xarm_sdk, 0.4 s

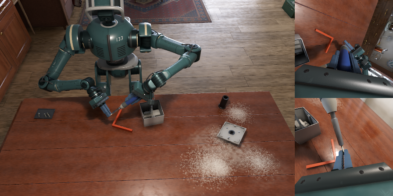R 466 -13 141, 56 51 -66, 83 -39 40, 4. L 470 116 260, 1 -71 -71, -1 -71 71, 29. Base. Camera 1176 187 1121, -64 2 -77, 4 100 -1
right.set_servo_cartesian([466.1, -13.2, 140.7, 148.6, -39.8, 85.9])
right.set_gripper_position(35)
left.set_servo_cartesian([469.7, 116.4, 259.6, 135.1, -1.0, -0.2])
left.set_gripper_position(225)
base.move(0.0, 0.0, 0.0)

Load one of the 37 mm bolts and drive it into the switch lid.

right.set_servo_cartesian([465.1, -2.2, 152.1, 148.1, -40.6, 86.8])
right.set_gripper_position(7)
left.set_servo_cartesian([468.7, 113.7, 257.0, 134.8, -1.0, -0.3])
left.set_gripper_position(0)
